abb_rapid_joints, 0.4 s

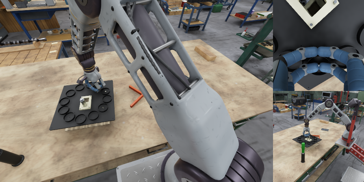R joints -26 45 94 -1 41 -18, 828 269 90, 1 0 -100, 71 71 0, 0, tips 19 -7 129, 18 5 130, -18 8 131, -18 -7 131. Torso joints 405. Base. Head -16 48. Camera 290 168 614, 64 -18 -74, -27 -96 0
MoveAbsJ [-26.5,44.9,93.6,-0.7,41.3,-18.1], vmax, fine, tool0;
g_MoveTo 0.0;
Set_thumb [18.5,-7.2,129.5];
Set_index [18.4,5.4,129.5];
Set_middle [-18.4,8.1,130.9];
Set_ring [-18.4,-7.4,130.7];
Set_torso [405.0];
Set_base [0.0,0.0,0.0];
Set_head [-15.9,48.0];

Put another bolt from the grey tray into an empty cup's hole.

g_MoveTo 5.4;
Set_thumb [18.5,-11.0,130.4];
Set_index [18.4,10.4,130.3];
Set_middle [-18.4,11.1,130.9];
Set_ring [-18.4,-11.4,130.7];
